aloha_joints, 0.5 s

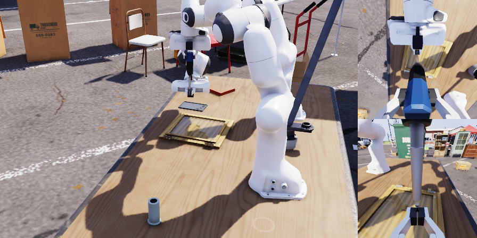R joints -9 25 16 131 80 79 26, 502 -111 168, -16 98 -14, 99 16 0, 2. L joints 8 19 45 94 -14 72 -25, 500 -100 366, 0 -1 -100, -98 -18 0, 32. Camera 34 1705 901, 25 -87 -43, -96 -28 0
[0.133, 0.337, 0.781, 1.644, -0.244, 1.262, -0.434, 0.40, -0.150, 0.434, 0.280, 2.290, 1.402, 1.371, 0.451, 0.02]

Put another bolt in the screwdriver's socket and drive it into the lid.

[0.131, 0.343, 0.776, 1.667, -0.248, 1.234, -0.433, 0.00, -0.151, 0.431, 0.280, 2.291, 1.402, 1.372, 0.452, 0.00]
